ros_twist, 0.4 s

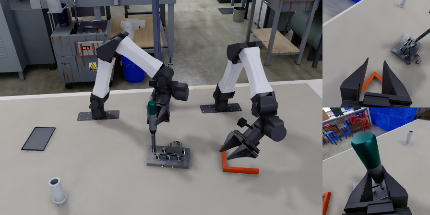R 353 -51 171, 85 -34 -40, -37 -93 0, 30. L 481 201 110, 29 -72 -64, -93 -37 -1, 40. Camera 1211 -80 847, -81 6 -58, 8 100 -1

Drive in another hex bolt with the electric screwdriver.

right_twist: {linear: {x: 0.000, y: 0.002, z: -0.003}, angular: {x: -0.01, y: 0.00, z: 0.00}}
right_gripper: {position: 0.020}
left_twist: {linear: {x: 0.000, y: 0.000, z: 0.000}, angular: {x: 0.00, y: 0.00, z: 0.00}}
left_gripper: {position: 0.040}
